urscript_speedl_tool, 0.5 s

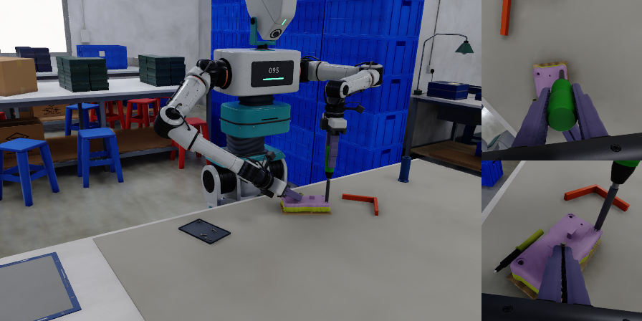R 220 582 1397, 71 52 47, 55 0 -84, 3. L 326 447 1391, 0 100 0, 10 0 -100, 32. Base. Camera 1401, 1 31 95, 100 -3 0

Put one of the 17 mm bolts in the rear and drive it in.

speedl(in_tool([0.000, 0.000, 0.000, 0.00, 0.00, 0.00]), a=5) # right
rq_move(241) # right
speedl(in_tool([0.000, 0.000, 0.002, 0.00, 0.00, 0.00]), a=5) # left
rq_move(255) # left
set_base([0.000, 0.000, 0.000])
